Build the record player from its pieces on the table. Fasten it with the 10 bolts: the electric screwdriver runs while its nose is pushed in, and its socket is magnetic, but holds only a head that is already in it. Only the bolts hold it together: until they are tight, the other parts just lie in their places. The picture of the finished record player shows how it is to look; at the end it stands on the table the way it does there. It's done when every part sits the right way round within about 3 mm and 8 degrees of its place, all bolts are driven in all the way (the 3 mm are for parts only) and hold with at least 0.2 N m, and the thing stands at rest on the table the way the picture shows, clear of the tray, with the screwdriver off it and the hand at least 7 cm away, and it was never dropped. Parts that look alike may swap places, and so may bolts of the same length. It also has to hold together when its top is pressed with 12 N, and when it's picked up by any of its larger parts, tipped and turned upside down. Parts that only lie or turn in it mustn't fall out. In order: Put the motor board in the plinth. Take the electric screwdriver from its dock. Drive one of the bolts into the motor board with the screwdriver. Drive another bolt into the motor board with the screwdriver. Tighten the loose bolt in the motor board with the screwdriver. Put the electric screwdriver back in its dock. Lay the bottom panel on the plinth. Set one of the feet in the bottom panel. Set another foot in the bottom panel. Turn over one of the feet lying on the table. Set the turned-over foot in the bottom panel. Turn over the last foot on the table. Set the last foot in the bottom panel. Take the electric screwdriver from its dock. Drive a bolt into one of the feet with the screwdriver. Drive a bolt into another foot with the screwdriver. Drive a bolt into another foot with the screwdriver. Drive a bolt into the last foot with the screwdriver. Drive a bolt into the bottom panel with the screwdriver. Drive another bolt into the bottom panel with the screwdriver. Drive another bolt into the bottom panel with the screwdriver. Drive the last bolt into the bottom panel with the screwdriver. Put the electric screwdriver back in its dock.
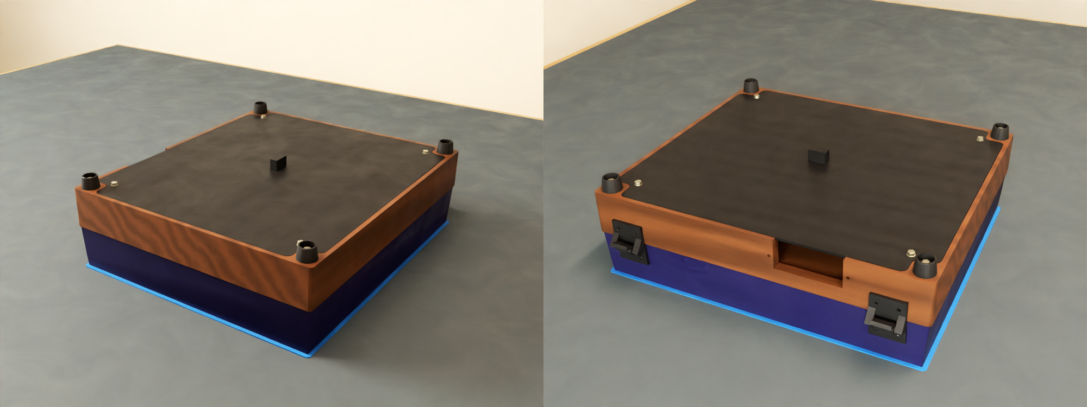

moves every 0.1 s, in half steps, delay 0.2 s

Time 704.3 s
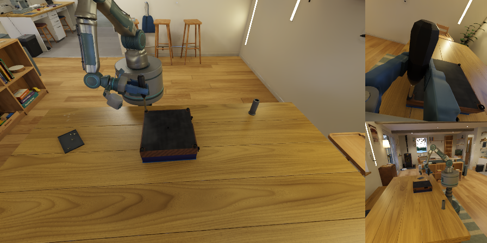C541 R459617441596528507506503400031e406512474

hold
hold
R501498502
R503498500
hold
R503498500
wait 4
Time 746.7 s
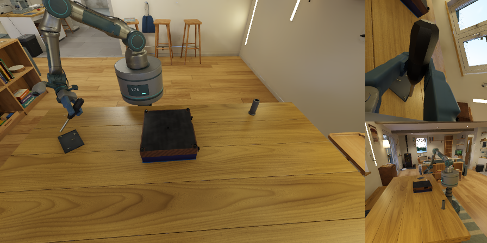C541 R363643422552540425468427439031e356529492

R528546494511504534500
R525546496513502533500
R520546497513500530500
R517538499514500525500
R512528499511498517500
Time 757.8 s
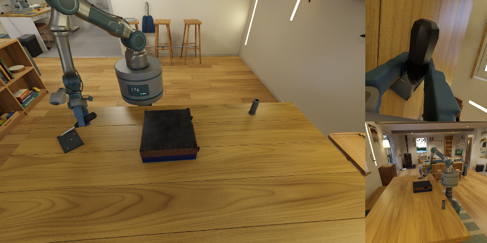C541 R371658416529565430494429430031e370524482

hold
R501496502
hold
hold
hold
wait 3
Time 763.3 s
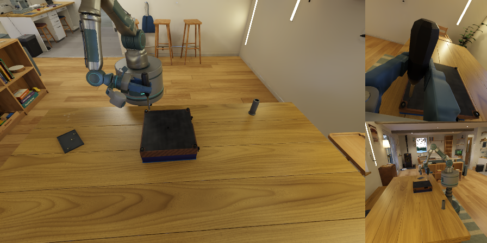C541 R465613438596528506506503400031e411510475

hold
R501498502
hold
hold
hold
hold
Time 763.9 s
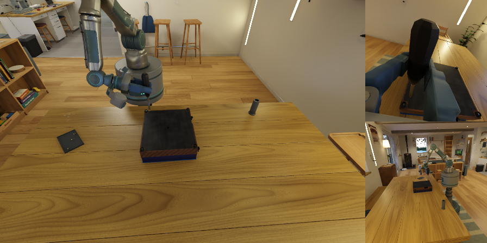C541 R465613438596528506506502400031e411510475

hold
hold
hold
hold
hold
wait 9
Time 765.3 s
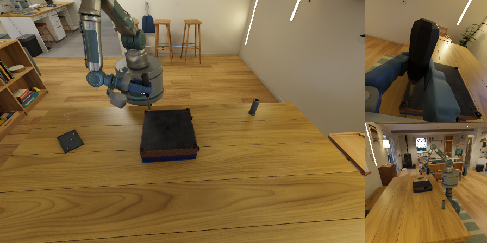C541 R465613438596528506506502400031e411510475

hold
hold
hold
hold
hold
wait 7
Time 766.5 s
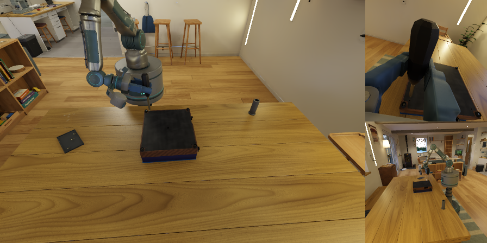C541 R465613438596528506506502400031e411510475

hold
hold
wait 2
R500498503
R496500501
R493504500
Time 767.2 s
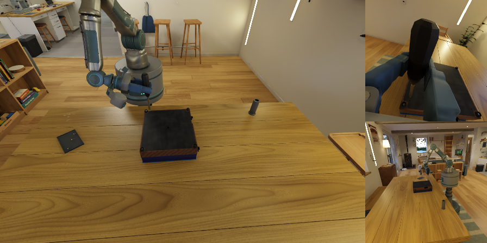C541 R465613438596528506506502400031e411510475

R493506500
R496506501
R498504501
R498502501
R500500503501500502500
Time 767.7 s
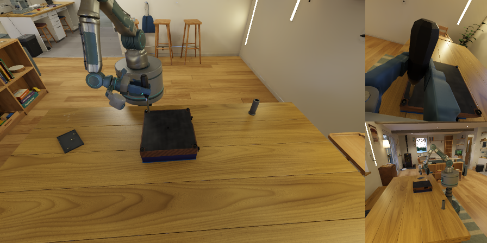C541 R464615437596528506506502400031e410511474

hold
hold
R501496502
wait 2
R500498500
R500500500
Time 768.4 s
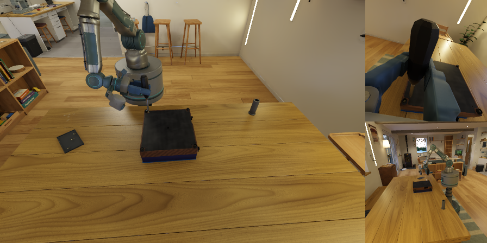C541 R463616437596529507506503400031e410512473

hold
R501500502
R501502502
hold
R500500503
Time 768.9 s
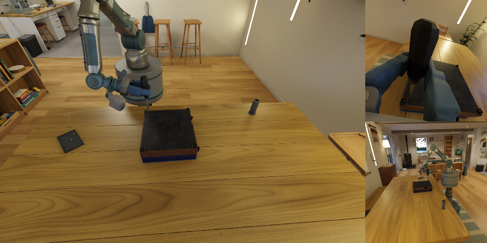C541 R463616437596529507506503400031e410512473

R500500503
R501502502
hold
R501500502
R500500503
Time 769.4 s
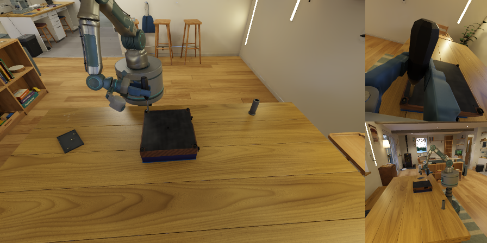C541 R463618437596529507506503400031e409513472

R500500503
R501500502
R501502502
hold
R500500503
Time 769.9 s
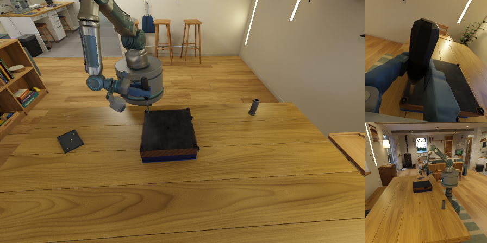C541 R463619437596529507506503400031e409514471

R501496502
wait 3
R500496503
hold
hold
R500502503
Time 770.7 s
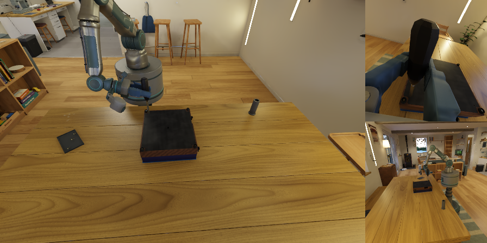C541 R463619437596529507506503400031e409514471

R501506502
R500508503
R500508503
R501508504498500501500
hold
hold
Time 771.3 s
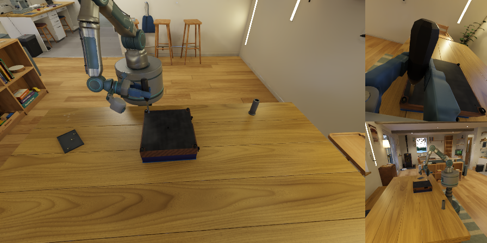C541 R463620437596528507506503400031e409515470

R501504502
hold
hold
hold
hold
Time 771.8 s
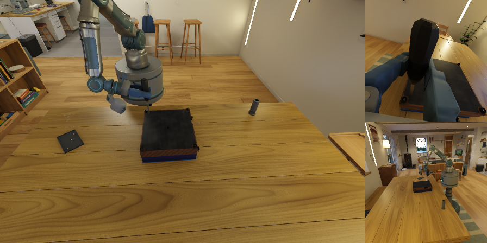C541 R463620437596528507506503400031e409515470

hold
hold
hold
hold
hold
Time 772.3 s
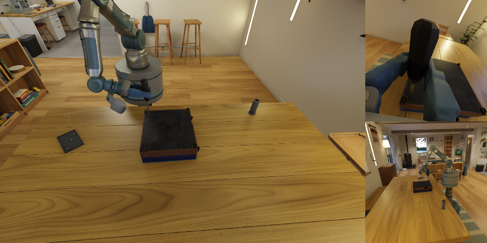C541 R463620437596528507506503400031e409515470

hold
hold
R501504504
hold
hold
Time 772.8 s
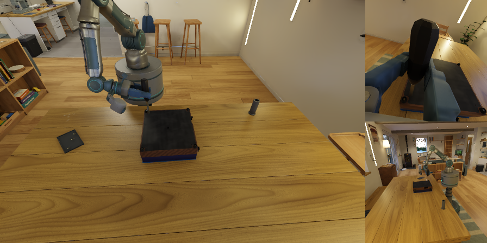C541 R463620437596528507506503400031e409515470

hold
hold
hold
hold
hold
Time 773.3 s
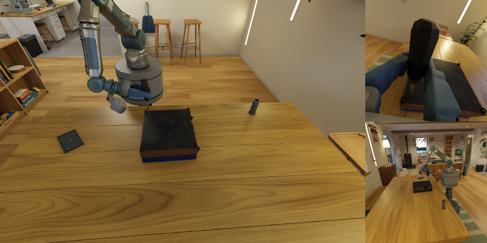C541 R463620437596528506506503400031e409515470

hold
hold
hold
hold
R501504502
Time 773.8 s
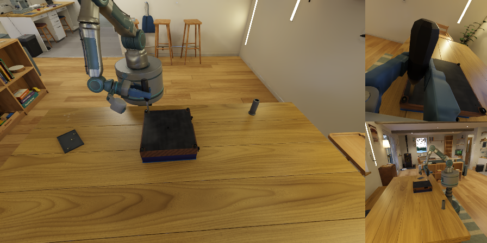C541 R463621437596528506506503400031e409515470

hold
R500502503
hold
hold
R501504502
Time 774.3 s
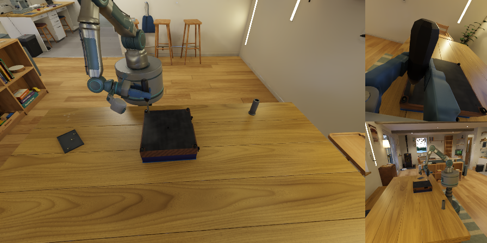C541 R463621437596528507506503400031e409515470

hold
hold
hold
hold
hold
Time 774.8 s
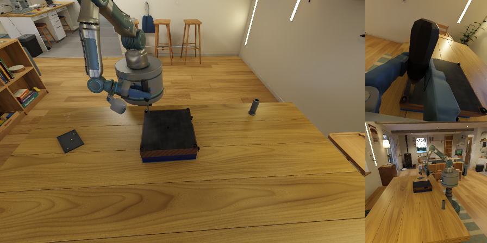C541 R463621437596528507506503400031e409516470

hold
hold
hold
hold
hold
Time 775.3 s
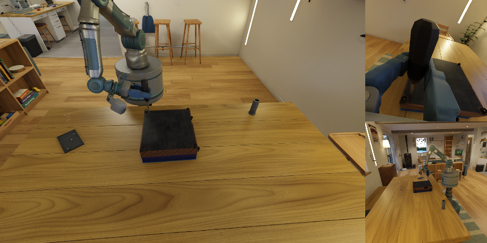C541 R463621437596528507506503400031e409516470

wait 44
R500500503
R500490503
R500480503
R500476503
R496470501498502501500
R485466497500508500500
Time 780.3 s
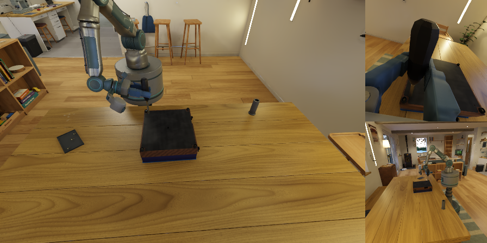C541 R463619437596529506506503400031e409514471

R470460490501516502500
R449464483501526504500
R432472477501532504500
R422482474501536504500
R418486472501538504500
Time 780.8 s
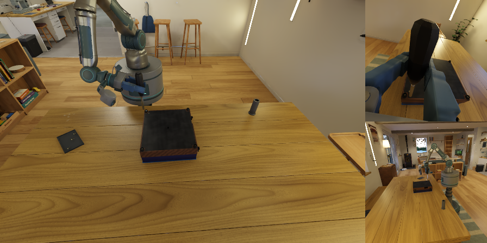C541 R453610433595531490489503401031e405506481

R418490475502540506500
R417492473502540506500
R418498472504540505500
R418500469504538505500
R417504470505538504500
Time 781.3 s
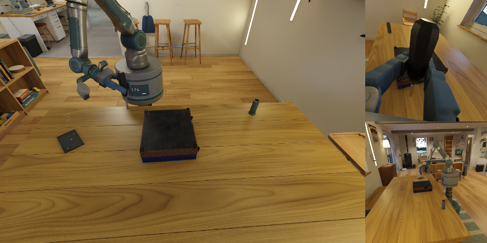C541 R432609426584535459455503411031e396501490

R414506473505540504500
R411510472505540504500
R411512472505540504500
R410516471507540502500
R410518471508540501500
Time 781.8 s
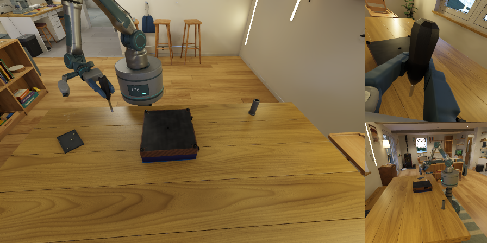C541 R409611418565539435428505431031e390501495

R408522472508540501500
R405526475508540501500
R405530477508540501500
R406532479508540501500
R405534477510540500500
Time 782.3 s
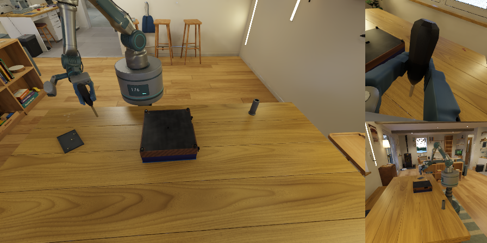C541 R387617412542544420410509457031e385503495

R402536477509540498500
R400540478510540497500
R400544481510540497500
R406544486509536498500
R419542489508532497500
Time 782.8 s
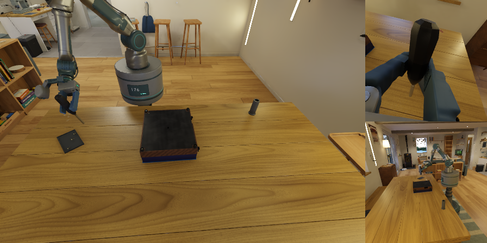C541 R359629405511551415401513495031e378510491

R441530492506524498500
R464516495504516499500
R484506499
hold
hold
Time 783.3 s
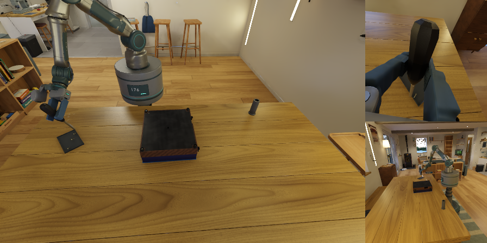C541 R345637403496555416402514514031e374515488

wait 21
R502496503499500498500
R500500500499498498500
R494504499499496498500
R490510497498492497500
R489516499496490495500
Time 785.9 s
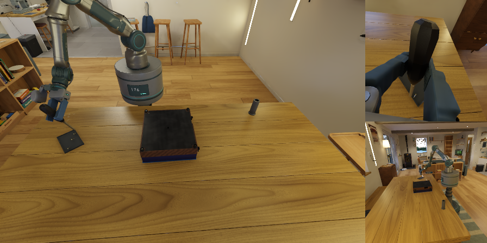C541 R344637403497554416402515513031e373517487

R490518497496490495500
R494516499
R498508501
R501504502500500500500
hold
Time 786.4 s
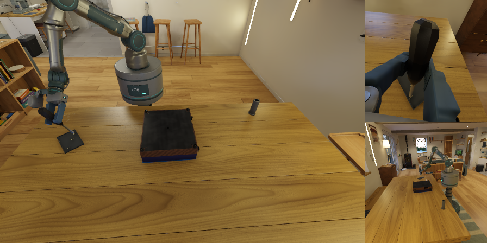C541 R342642402505553415402518506031e367522486

hold
hold
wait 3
R500496503
R498498504
R498500504
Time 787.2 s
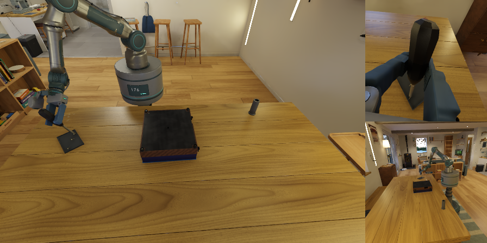C541 R341643401505553415402518506031e367523486

hold
R502500503
hold
R502500503
R502500503
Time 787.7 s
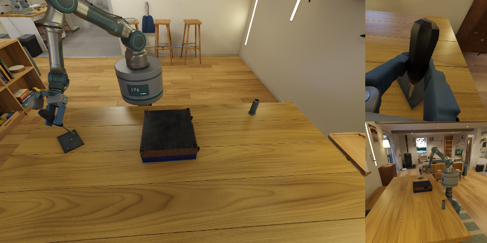C541 R341644402505553415402518506031e366524486

R502502503
R502496503
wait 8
R501498502
hold
R500498500500498500500
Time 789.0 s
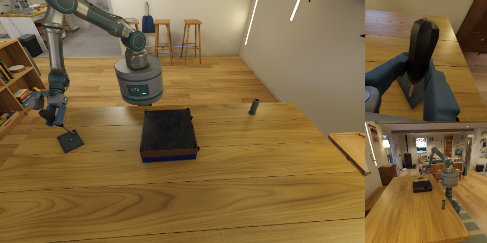C541 R341644402505553415402518506031e366524486

hold
R499496498
R500496497
R500496497
hold
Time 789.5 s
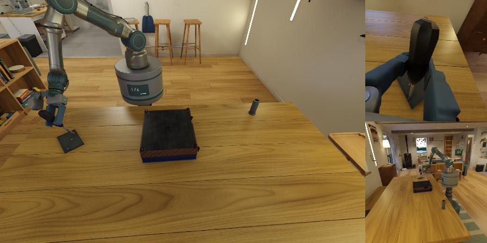C541 R341645401506553416402519505031e366524485

R500496500
hold
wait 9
R502496503
R502494503
R501490504
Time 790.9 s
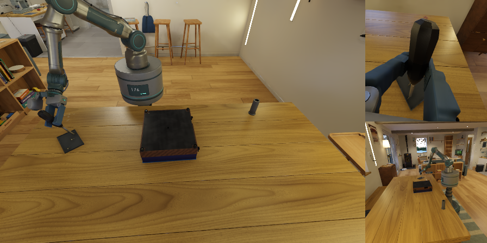C541 R341645401506553416402518505031e366524485

R502486503
R504482502500502500500
R507478500501504502500
R510474500501508502500
R510468500502510503500
